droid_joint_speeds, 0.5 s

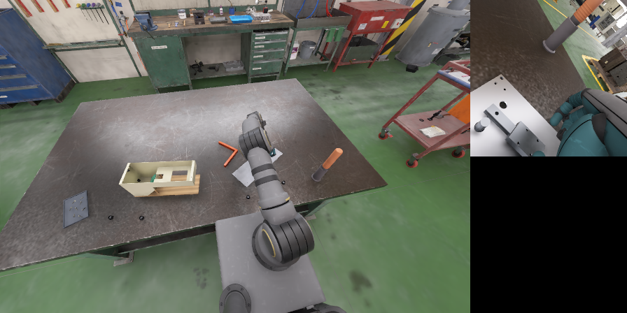R joints -9 67 -30 61 3 83 136, 497 -131 800, 0 0 -100, -84 -54 0, 22, tips 14 15 91, 14 63 92, 5 37 62. Torso joints 529. Base. Camera 12 144 1492, 58 -12 -81, -20 -98 0

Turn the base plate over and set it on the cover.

[0.02, 0.10, 0.02, -0.06, 0.02, -0.04, 0.02, 0.72, 0.000, 0.000, 0.000, 0.000, 0.000, 0.000, 0.000, 0.000, 0.000, 0.000, 0.000, 0.000, 0.000]
